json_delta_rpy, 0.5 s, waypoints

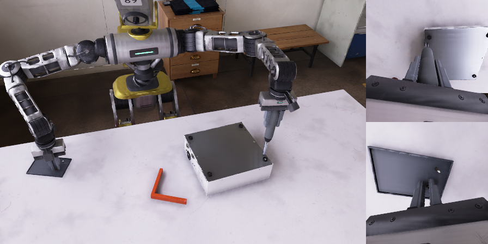R 347 -417 775, 0 1 -100, -2 100 1, 11. L 552 371 1003, 0 0 -100, -19 -98 0, 30. Base. Camera 1271 -139 1710, -74 19 -65, 25 97 0

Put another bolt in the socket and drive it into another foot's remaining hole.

{"right": {"position": {"x": 3.2, "y": -0.3, "z": 11.1}, "rotation": {"roll": 0.1, "pitch": 0.0, "yaw": 0.6}}, "left": {"position": {"x": 0.4, "y": -0.5, "z": 1.4}, "rotation": {"roll": 0.0, "pitch": 0.0, "yaw": 0.5}, "grip": 0.00}, "base": {"forward": 0.3, "left": -0.1, "turn_left": 0.0}}
